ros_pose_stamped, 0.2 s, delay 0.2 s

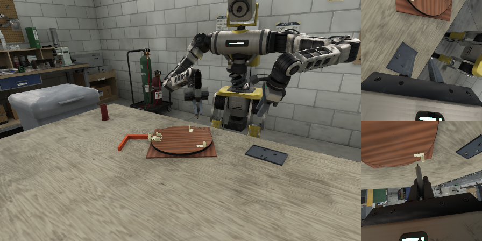R 453 -60 154, 60 41 -69, -57 82 0, 10. L 432 198 192, -25 -38 -89, -91 -23 35, 35. Base. Camera 1280 328 481, -80 -47 -37, -49 87 -4
right_pose: {position: {x: 0.4533, y: -0.0601, z: 0.1539}, orientation: {x: -0.273, y: 0.877, z: 0.116, w: 0.377}}
right_gripper: {position: 0.0104}
left_pose: {position: {x: 0.4323, y: 0.1975, z: 0.1919}, orientation: {x: 0.785, y: -0.575, z: 0.013, w: 0.232}}
left_gripper: {position: 0.0345}
base: {forward: 0.0000, left: 0.0000, turn_left: 0.000}

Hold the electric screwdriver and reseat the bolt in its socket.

right_pose: {position: {x: 0.4408, y: -0.0311, z: 0.1600}, orientation: {x: -0.322, y: 0.852, z: 0.138, w: 0.389}}
right_gripper: {position: 0.0065}
left_pose: {position: {x: 0.4392, y: 0.1550, z: 0.2033}, orientation: {x: 0.693, y: -0.627, z: 0.056, w: 0.350}}
left_gripper: {position: 0.0436}
base: {forward: 0.0000, left: -0.0001, turn_left: 0.000}
